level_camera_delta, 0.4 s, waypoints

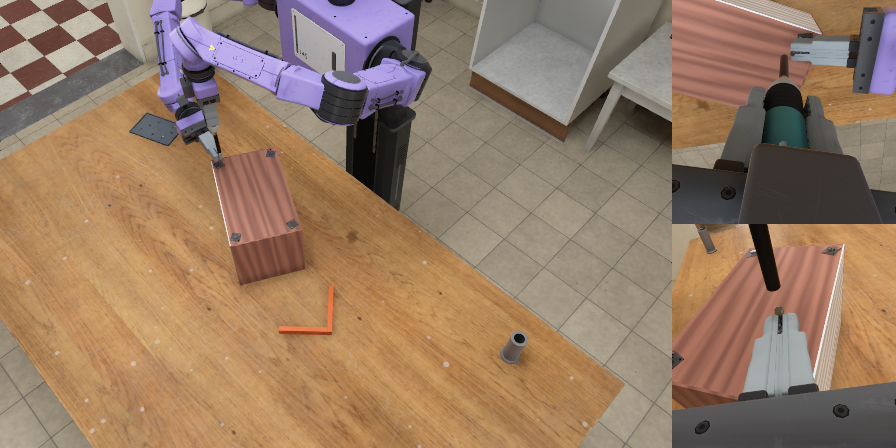R -310 1129 1040, 57 27 -78, -81 0 -59, 2. L -297 976 1022, 0 100 0, -38 1 93, 31. Base. Camera 2122, 0 81 59, 100 0 0

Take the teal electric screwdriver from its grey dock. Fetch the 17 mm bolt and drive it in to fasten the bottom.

R500499500500500500498 L493508507500441501469 B500500500
